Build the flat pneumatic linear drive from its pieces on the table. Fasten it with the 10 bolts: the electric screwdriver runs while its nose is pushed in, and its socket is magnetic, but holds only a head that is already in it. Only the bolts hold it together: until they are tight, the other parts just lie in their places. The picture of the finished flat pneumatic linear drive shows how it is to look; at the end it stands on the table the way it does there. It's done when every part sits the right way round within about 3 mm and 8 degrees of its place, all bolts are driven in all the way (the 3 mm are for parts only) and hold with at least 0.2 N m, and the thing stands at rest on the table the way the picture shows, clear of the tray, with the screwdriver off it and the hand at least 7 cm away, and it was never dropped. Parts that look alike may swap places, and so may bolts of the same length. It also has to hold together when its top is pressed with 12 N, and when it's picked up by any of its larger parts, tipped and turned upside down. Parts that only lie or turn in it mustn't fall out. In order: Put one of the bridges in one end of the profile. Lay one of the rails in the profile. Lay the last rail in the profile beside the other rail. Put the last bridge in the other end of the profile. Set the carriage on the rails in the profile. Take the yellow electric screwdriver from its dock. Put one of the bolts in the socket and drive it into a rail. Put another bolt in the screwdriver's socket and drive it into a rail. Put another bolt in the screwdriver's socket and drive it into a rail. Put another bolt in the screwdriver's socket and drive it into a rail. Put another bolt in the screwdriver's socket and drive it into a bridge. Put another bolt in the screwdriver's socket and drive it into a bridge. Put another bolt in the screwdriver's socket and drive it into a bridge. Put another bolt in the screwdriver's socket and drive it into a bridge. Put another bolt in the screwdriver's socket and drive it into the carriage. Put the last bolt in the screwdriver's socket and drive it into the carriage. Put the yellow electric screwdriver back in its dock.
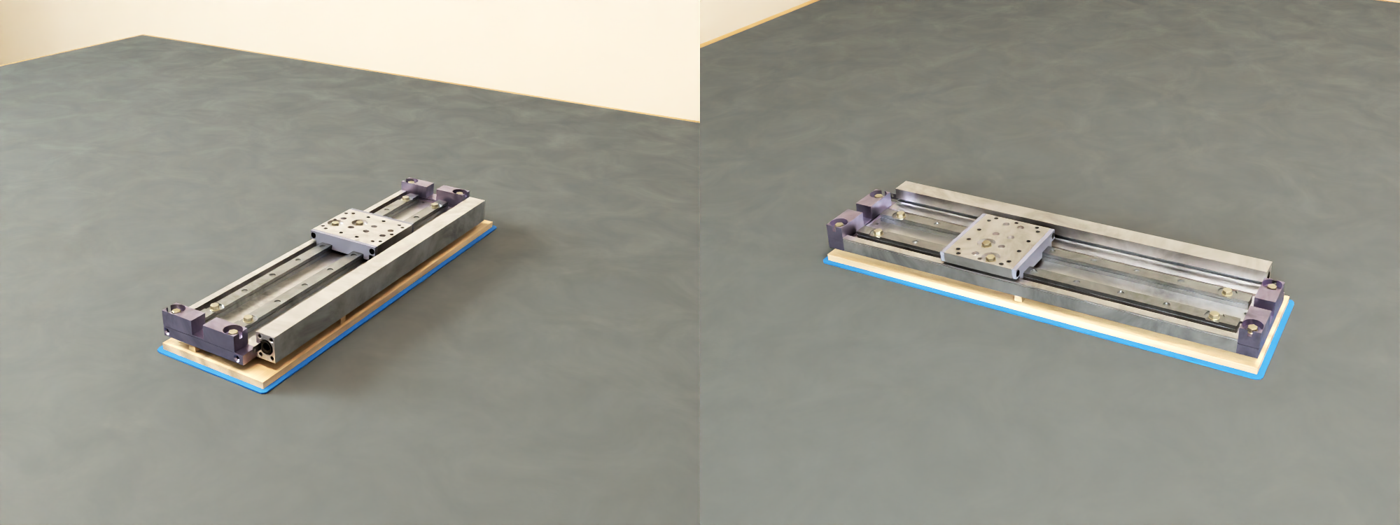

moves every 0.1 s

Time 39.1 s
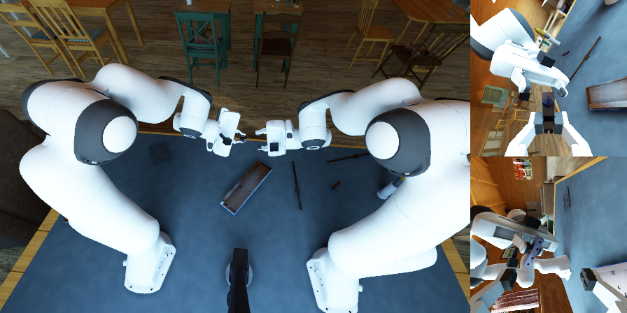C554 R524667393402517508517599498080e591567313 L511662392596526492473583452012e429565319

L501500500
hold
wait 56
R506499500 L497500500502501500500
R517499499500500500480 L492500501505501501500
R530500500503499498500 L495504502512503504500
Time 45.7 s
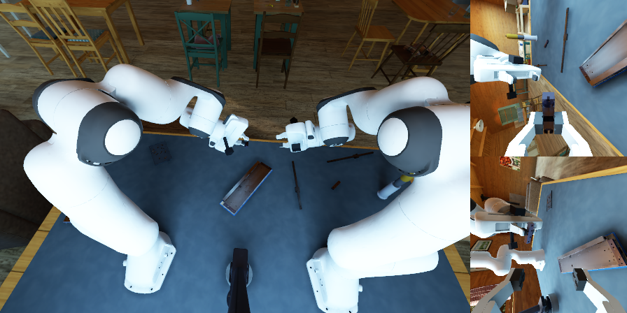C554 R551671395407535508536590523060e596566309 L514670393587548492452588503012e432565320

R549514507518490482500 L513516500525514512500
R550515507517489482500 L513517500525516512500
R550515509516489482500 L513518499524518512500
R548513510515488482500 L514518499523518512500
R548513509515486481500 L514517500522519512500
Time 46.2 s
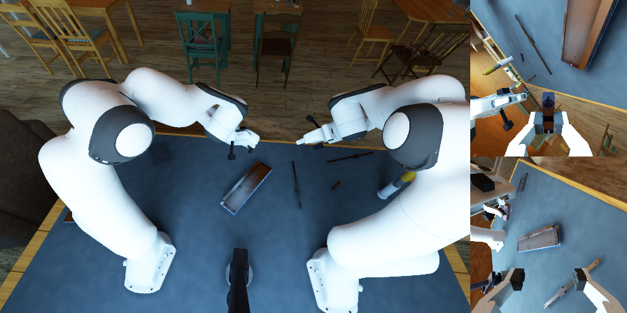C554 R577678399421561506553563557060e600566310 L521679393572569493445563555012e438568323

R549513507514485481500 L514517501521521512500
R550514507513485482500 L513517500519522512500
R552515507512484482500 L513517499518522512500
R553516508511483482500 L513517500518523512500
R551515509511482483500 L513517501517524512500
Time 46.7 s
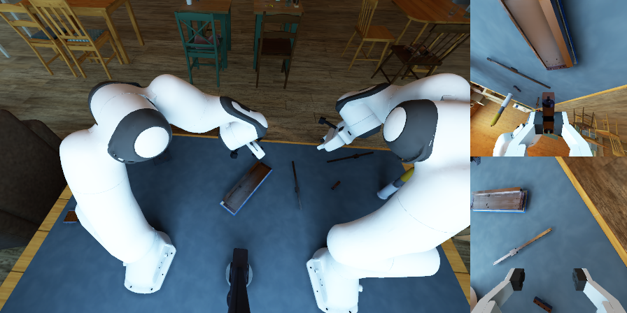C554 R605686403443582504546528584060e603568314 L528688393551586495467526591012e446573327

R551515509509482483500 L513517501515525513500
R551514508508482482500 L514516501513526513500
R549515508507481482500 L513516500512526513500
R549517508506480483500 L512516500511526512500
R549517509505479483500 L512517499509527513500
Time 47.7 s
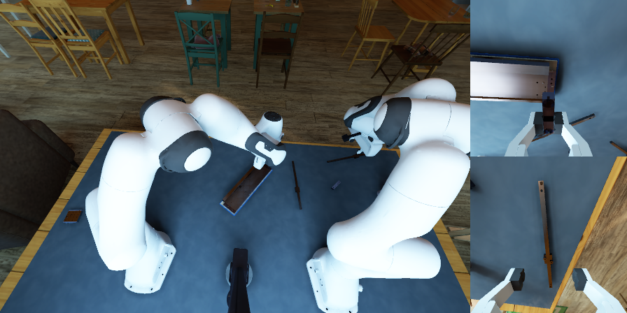C554 R655700412495600499483500599060e611580330 L540707393502600499560500580012e466588331

R513504502501494495500 L504521501501505502500
L503519500
R501501500500500499500 L502512500500500500500
L501505500
hold
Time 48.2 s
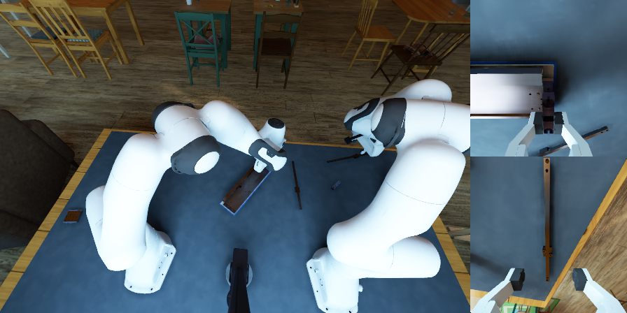C554 R658701412500600500478500597060e611581331 L542715394500600499564500577012e470594333

hold
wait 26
L500501501
L500503501
L500504501
L500505500
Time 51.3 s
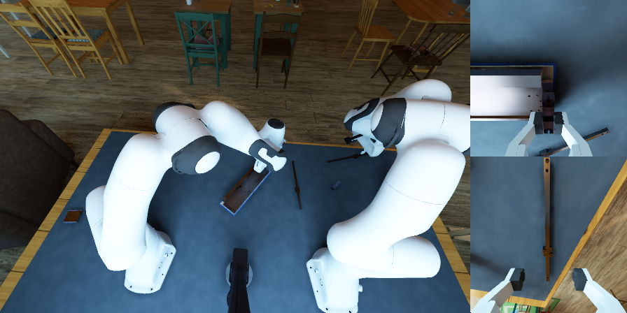C554 R658701412500600500478500598060e611581331 L542716394500600499563500577012e470594334

L499505499
L499505499
hold
L499502501
hold
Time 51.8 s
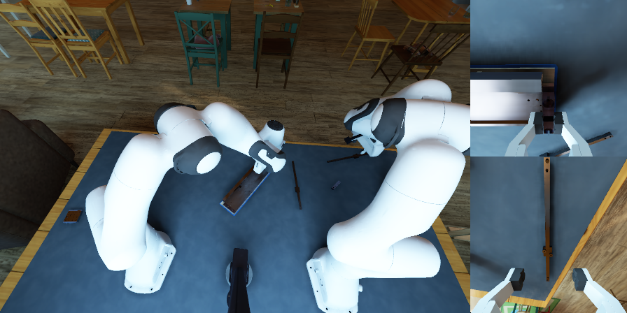C554 R658701412500600500478500598060e611581331 L542718394500600499563500577012e470595334

L500502499
L501501498
L501501498
L501501500
hold
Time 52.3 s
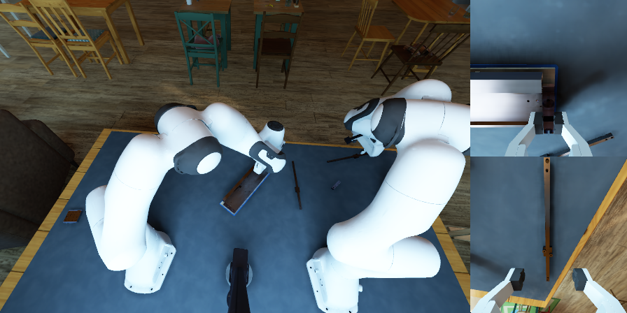C554 R658701412500600500478500598060e611581331 L542718394500600499563500577012e471596334

L500500501
L500500501
L499500501
L500501501
L500501500
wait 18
L501500500
L501499500
L500499500500500500515
L500499500500500500509
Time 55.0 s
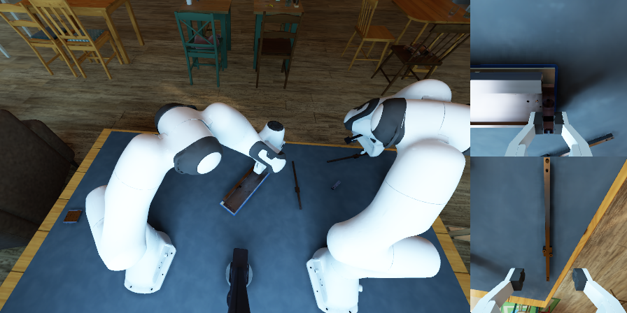C554 R658701412500600500478500598060e611581331 L542718394500600499563501577013e471596334

hold
hold
hold
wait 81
R499504500500500500463
R498512499
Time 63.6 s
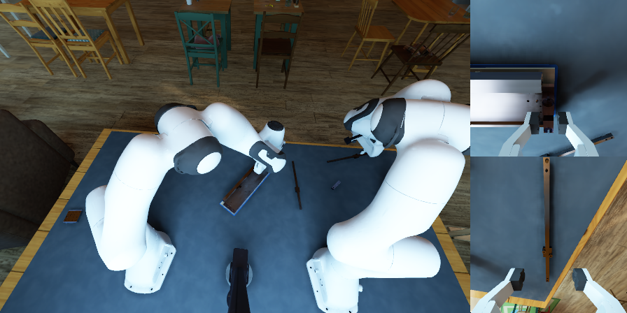C554 R658702412500600500478500598060e611581331 L542718394500600499563501577021e471595334

R496521497500500499500
R495527498
R495528499500500499500
R497523499
R499514499501500499500
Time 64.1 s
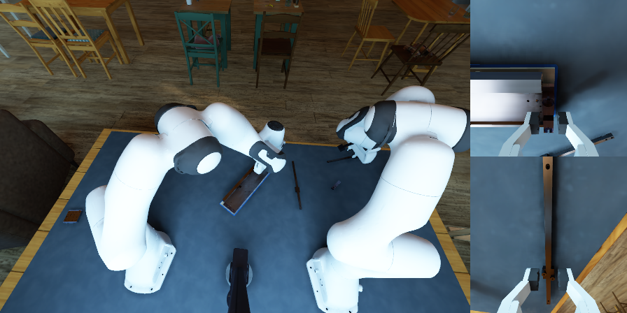C554 R656715411501600499478501598023e612587336 L542718394500600499563501577021e470595334

hold
R500501500
hold
hold
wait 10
R500506500
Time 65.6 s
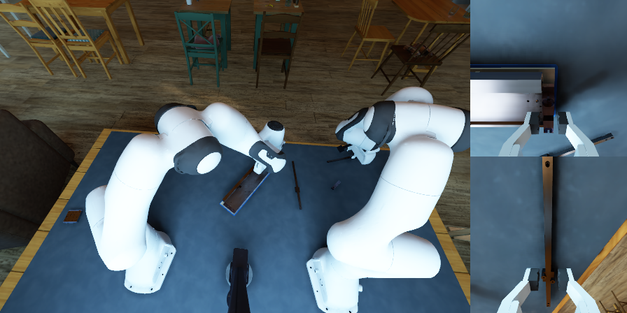C554 R656716411502600500478500598023e612587337 L542718394500600499563501577021e470595334

R501514500
R501516499
R500511500
R500506501
R500505500
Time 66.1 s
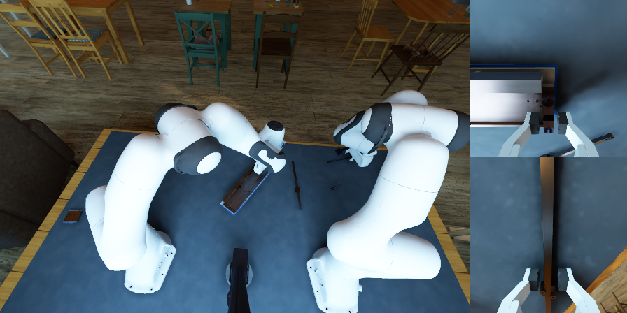C554 R656722411502600500478500598023e613591340 L542718394500600499563501577021e470595334

R500503500
R499503500
hold
R500502499
hold
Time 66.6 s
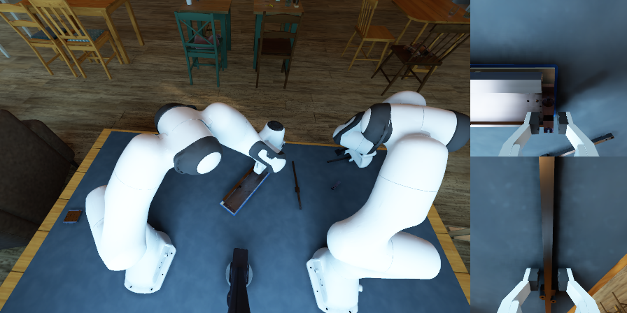C554 R656724411502600500478500598023e613592340 L542718394500600499563501577021e470595334

hold
R500500500500500500477
hold
hold
hold
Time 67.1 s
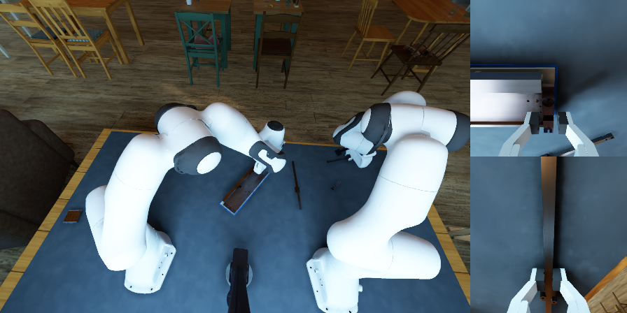C554 R656724411502600500478500598009e613592340 L542718394500600499563501577021e470596334

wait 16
R500499500
R500489500 L500494500
R499477500e492486491 L499486500500500500521
R494464500500501501500 L498480500500500499500
R485460499500503504500 L496480499500500498500
R473461497500509510500 L494477499500500497500
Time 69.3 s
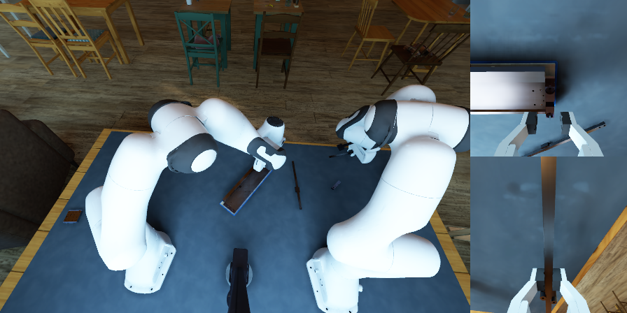C554 R653711410499600500480499598009e610583334 L541711393502600499563499577035e467591333

R461468496500514517500 L491474499499500495500
R454475494499516520500 L489475499498500488500
R452477493498516521500 L487478499497499482500
R449477494497516521500 L484480499497499479500
R449476495496515521500 L482481498497499479500
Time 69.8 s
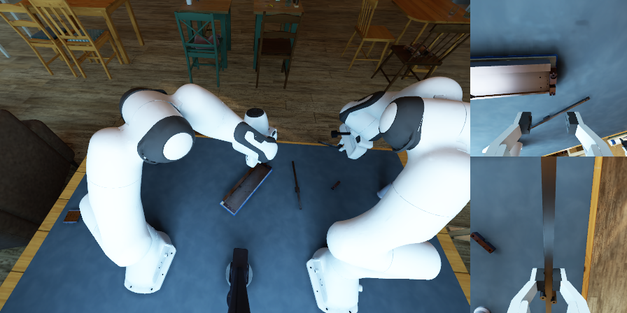C554 R632698408470595503506499600009e609574322 L535700393522598497562488578042e453580332

R447477495495514521500 L480481498497499479500e466485504
R447478494494514522500 L480480499497499478500
R448477493492514522500 L479479499497499478500
R450476492491513521500 L478479497496499479500
R449476493491512521500 L479479497495499479500
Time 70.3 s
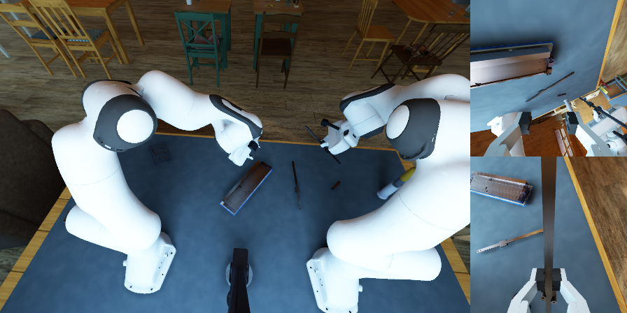C554 R602684404435576506532520592009e605569314 L523688391561579495550466580042e435572333

R447478493490511522500 L480480497495499478500
R447479493489510522500 L479481498496500478500
R448479494489509522500 L479481498496500478500
R450477494488508522500 L478480498496500478500
R452476493487507522500 L478479498496500478500
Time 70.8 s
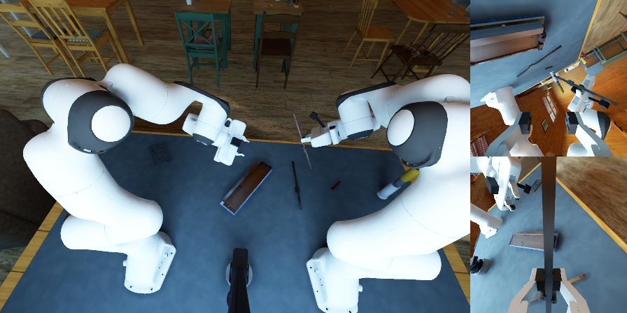C554 R574673400412547507534552578009e602566310 L512677390587549493533454582042e425567327

R452476493487507521500 L479479499496500477500
R450477493486506521500 L481479500496500477500
R448478492486504522500 L485480500496501479500
R449479492486503522500 L490482499497501481500
R451482495487502519500 L496485499498501484500
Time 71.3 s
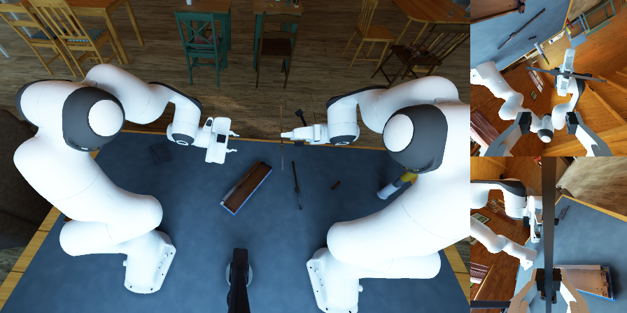C554 R548661396401513508515580558009e599566310 L504667389599513492514449585042e418567326

R454485498490501515500 L502488499498500487500
R458491501495500509500 L511492498498500491500
R462496503 L518495498
R470498503499500501500 L521497498
R477498501 L519498498
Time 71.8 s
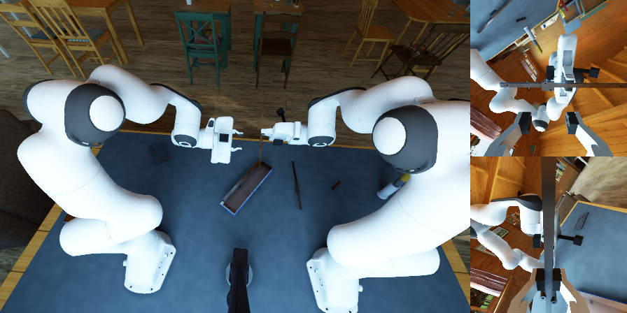C554 R527656396400499508503586550009e595567313 L510663388600500491508449586042e418569330

R488500501 L515499498
R495500500 L512499498
L507500500
hold
hold
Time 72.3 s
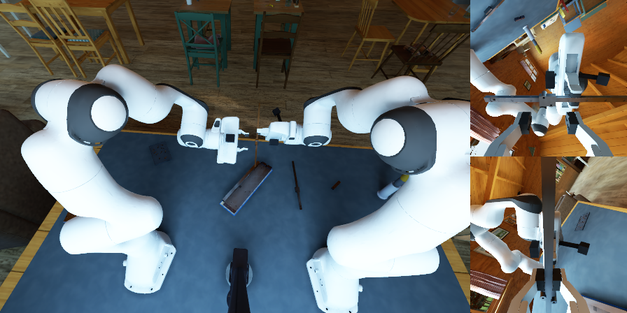C554 R524656396400499508504587550009e594568313 L515663388600500492507450586042e419569332

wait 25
L501499500
L506499498
L513499497
L515499497
L513500498
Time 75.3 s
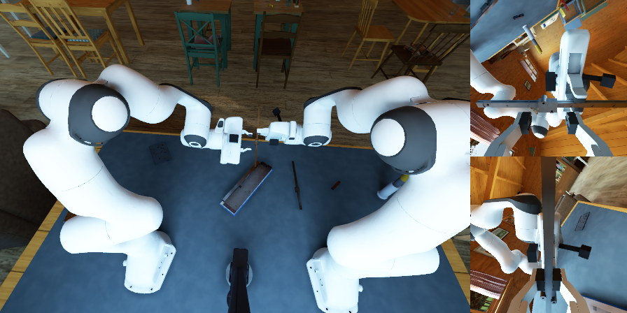C554 R524656396400499508504587550009e594568313 L519662387600500491508450586042e420570332

L509500498
L507499499
L504499500
L502500500
L501500499
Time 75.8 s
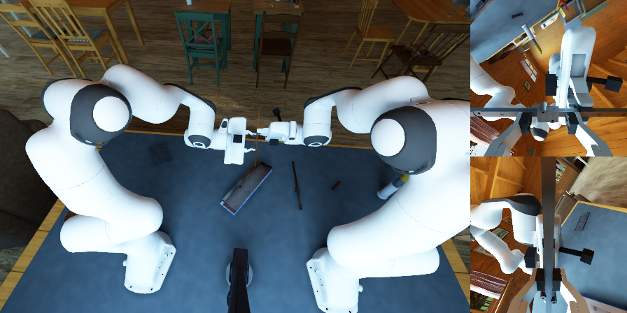C554 R524656396400499508504587550009e594568313 L523662386600500492507450586042e421570333

hold
hold
L500500501500500500460
L500500501500500500460
L500500500500500500461
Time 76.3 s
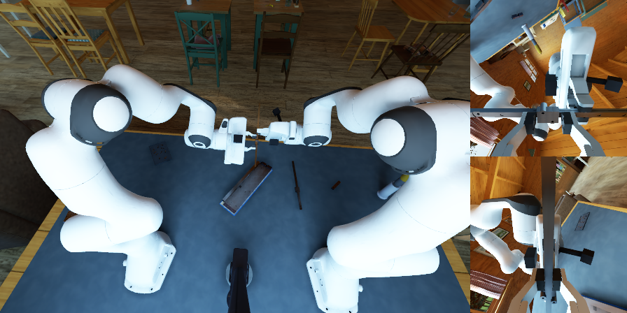C554 R524656396400499508504587550009e594568313 L523662386600500492508450586026e421570333

hold
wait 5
R500500500500500500517
hold
hold
hold
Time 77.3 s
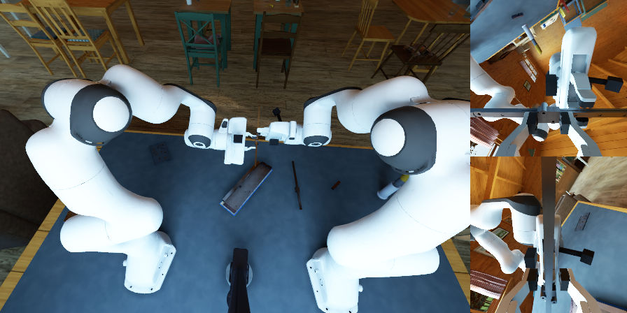C554 R524656396400499508504587550026e594568313 L523662386600501492507450586026e421570333

hold
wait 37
R507501499 L493500501
R517501498 L483500501
R529502498 L475503501
R536502498 L472507498
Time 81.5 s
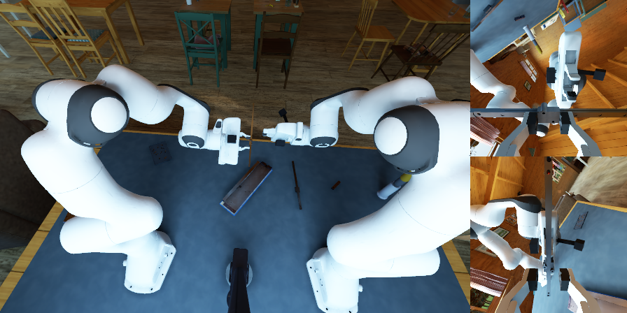C554 R530656396400499508504587550026e595567312 L517663386600501492507450586026e420569331

R541504501500500494500 L477512494501501507500
R541507503499500485500 L486517489502501519500
R540511506498500477500 L497521485504500527500
R540515508497499472500 L504526482505500529500
R540515509497499470500 L506530481504501530500
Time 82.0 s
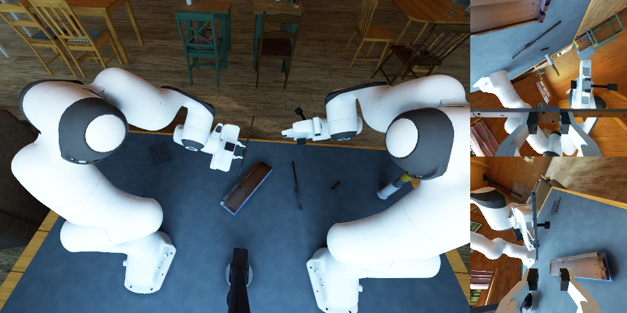C554 R554662398406534508533582547026e598564306 L511675379592538492527453584026e425564319

R540515509497500469500 L507531481504501531500
R540515509498500468500 L506530480505501531500
R540515510498500468500 L506529479505501531500
R537514509498500471500 L505527480505501529500
R533513508498500474500 L506523482505501525500
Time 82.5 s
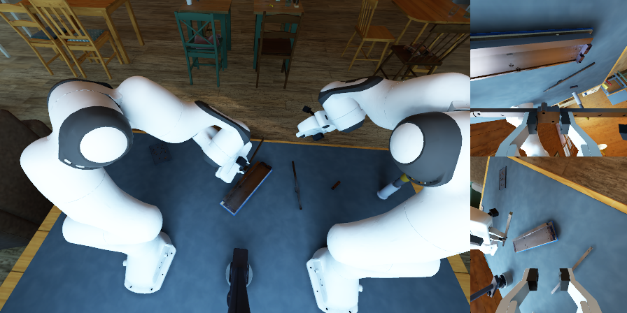C554 R575670403437578505571555544026e597563302 L513690369558581493551470580026e432565319

R531513507498499476500 L506521483504500522500e517505504
R529512507498499478500 L505519485504500520500
R528511507498500479500 L505517486504501519500e521503493
R526510507499500479500 L505517486504502519500
R526510505499500479500 L505518486504502520500e523505490
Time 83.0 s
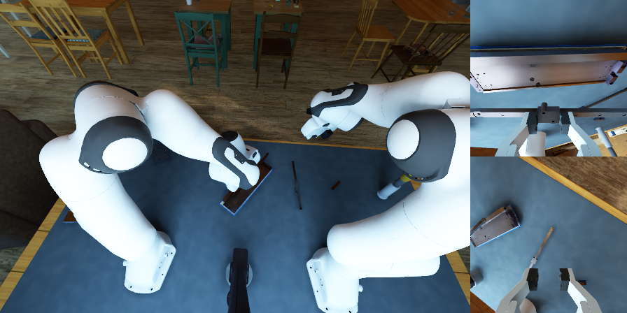C554 R589676406468595502586528543026e598564305 L515700362527596496560486579026e442568318

R526510504498500480500 L503520486503501521500
R525508504498500481500 L502521487503501519500
R521507505499500484500 L501523491503501512500
R515505504500499488500 L500523494502501505500
L500521497
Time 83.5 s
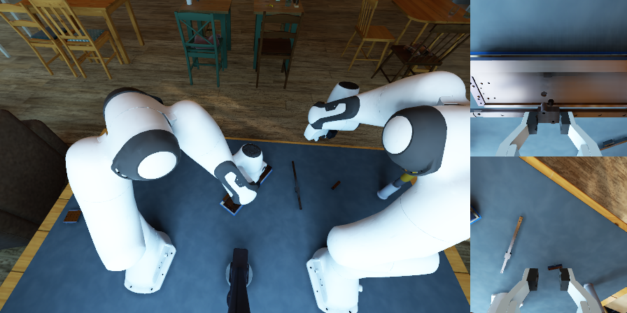C554 R602680408499600500590501543026e598565308 L515713357500600500563500577026e454573318

R501500502500500498500 L501515498500500500500
L501508499
R500500500
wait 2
L500499500
hold
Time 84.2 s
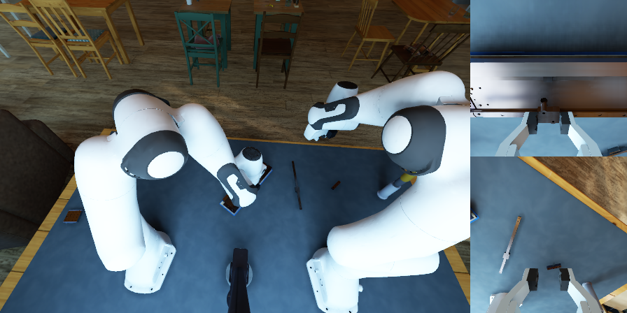C554 R602680408500600500591500542026e598565308 L516716356500600500563500577026e456575320

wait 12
L500500500
L499501500
L499502500
L499502500
L500502499
L500502499
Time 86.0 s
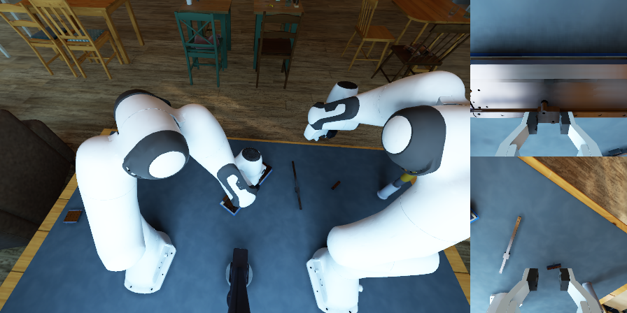C554 R602680408500600500591500542026e598565308 L515717356500600500563500578026e457575320

L500502499
L500502500
L501502500
L501502500
L501501499
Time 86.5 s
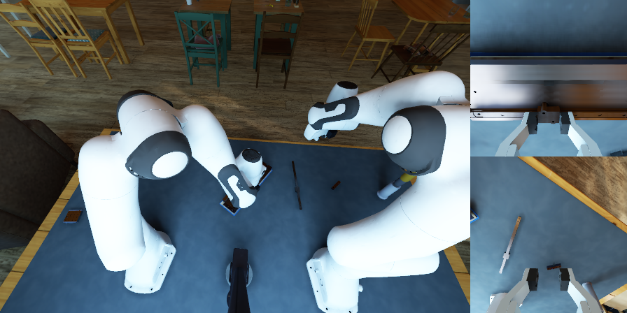C554 R602680408500600500591500542026e598565308 L516718356500600500563500577026e458576321

L501501500
L500501500
L500500499500500500500
L499499499
L499499500
hold
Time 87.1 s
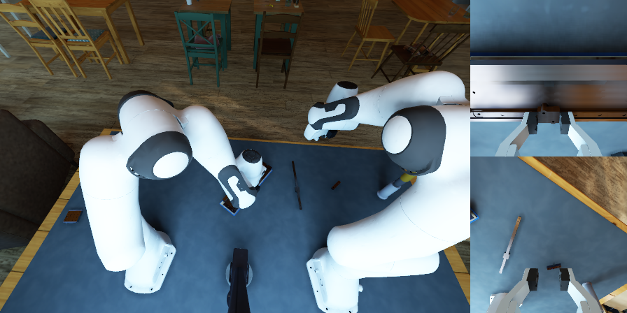C554 R602680408500600500591500542026e598565308 L516718356500600500563500578026e458576321

L501499501
hold
L502500500
L501500498
L500500498
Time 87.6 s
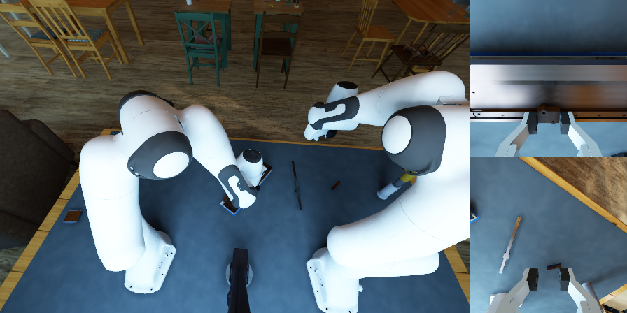C554 R602680408500600500591500542026e598565308 L516718356500600500563500578026e458576321

L499499499
L499499500
L499499501
L500499502
hold
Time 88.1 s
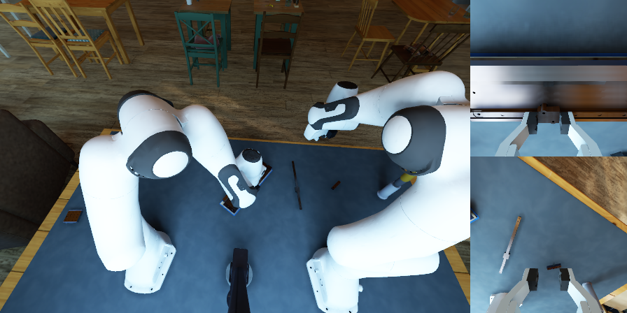C554 R602680408500600500591500542026e598565308 L516718356500600499563500577026e458576321

L500500500
L500500499
L500501499
hold
L500501500
hold
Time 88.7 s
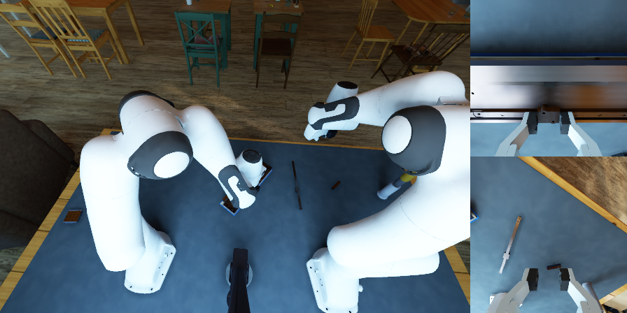C554 R602680408500600500591500542026e598565308 L516719356500600500563500578026e458577321

L500501500
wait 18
L500500499
hold
L500500499500500500515
L500500499500500500508
hold
hold
hold
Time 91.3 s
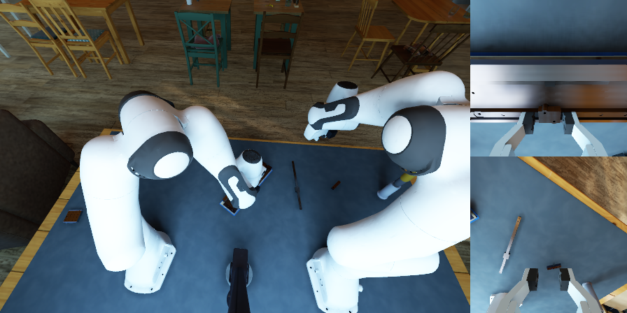C554 R602680408500600500591500542026e598565308 L516719356500600500563500577034e458577321

hold
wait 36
R499501499500501500534
R495504492500503500500
R490509484500506500500
R484515477500509500500
